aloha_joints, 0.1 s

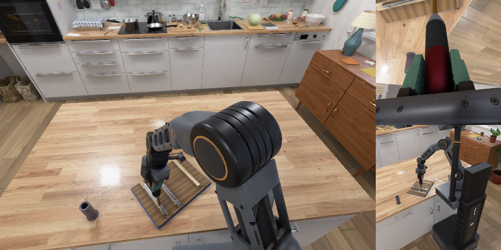R joints -33 23 115 22 45 70, 373 262 227, -16 21 -96, -80 -60 0, 34. Torso joints 555. Base. Camera 23 161 829, 73 -5 -68, -7 -100 0
[-0.576, 0.402, 2.004, 0.377, 0.788, 1.225, 0.37, 0.555, 0.000, 0.000, 0.000]

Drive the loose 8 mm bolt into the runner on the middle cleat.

[-0.586, 0.403, 2.003, 0.377, 0.786, 1.233, 0.01, 0.556, 0.000, 0.000, 0.000]
